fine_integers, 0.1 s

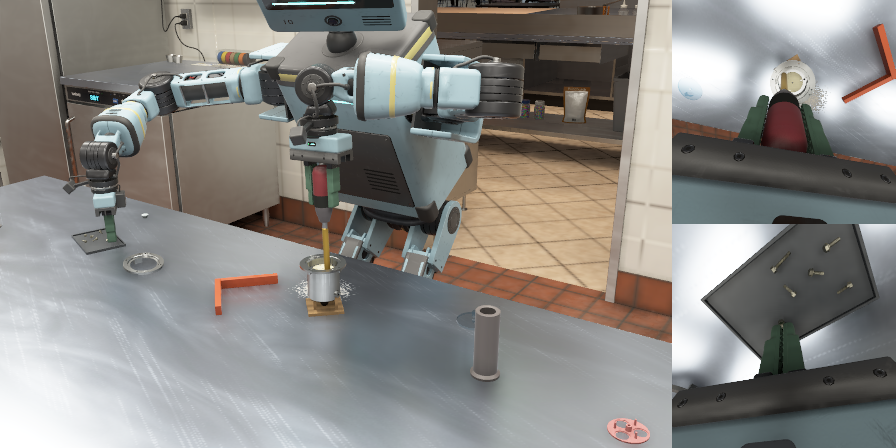R 500 -451 15, 0 0 -100, -64 -77 0, 2. L 489 227 229, 3 5 -100, 0 -100 -5, 36. Base. Camera 1447 1013 630, -74 -58 -34, -61 79 -3
50010,-45103,1526,29526,-10699,-42,175,48877,22687,22913,-30908,-60,-537,3561,0,0,0

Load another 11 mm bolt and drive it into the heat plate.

50061,-44863,2821,29656,-10527,-40,0,48981,22220,24614,-30904,-59,-552,2559,-7,17,-1
